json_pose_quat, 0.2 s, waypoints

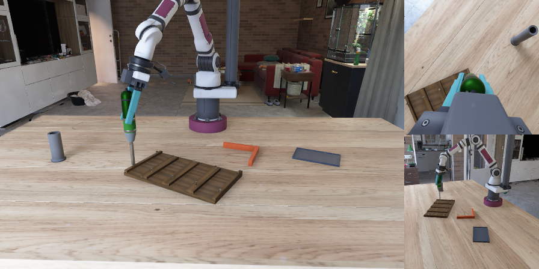R 441 -229 173, 18 -29 -94, -84 -54 0, 36. Camera 1231 17 410, -94 -3 -34, -3 100 0
{"arm": {"position": [0.441, -0.229, 0.173], "rotation": [0.084, 0.865, -0.470, 0.153], "gripper": 0.036}}

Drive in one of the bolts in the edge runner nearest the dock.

{"arm": {"position": [0.440, -0.229, 0.171], "rotation": [0.084, 0.865, -0.471, 0.152], "gripper": 0.026}}
